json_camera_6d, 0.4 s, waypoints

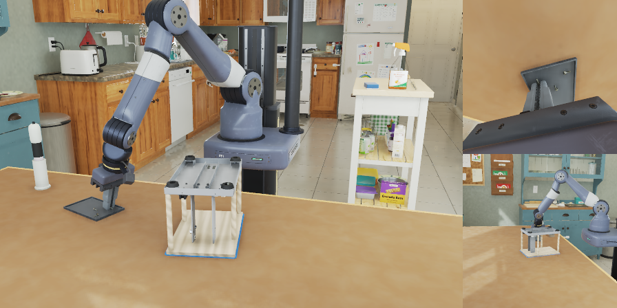R -344 140 1199, -25 87 43, -56 23 -79, 6. Base. Camera 484, 0 -96 -28
{"arm": {"position": [-0.344, 0.140, 1.199], "rotation": [0.788, 0.443, -0.428, -0.563, 0.234, -0.793], "gripper": 0.006}, "base": [0.000, 0.000, 0.000]}

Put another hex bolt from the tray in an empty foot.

{"arm": {"position": [-0.333, 0.071, 1.182], "rotation": [0.775, 0.538, -0.332, -0.522, 0.247, -0.817], "gripper": 0.000}, "base": [0.000, 0.000, 0.000]}
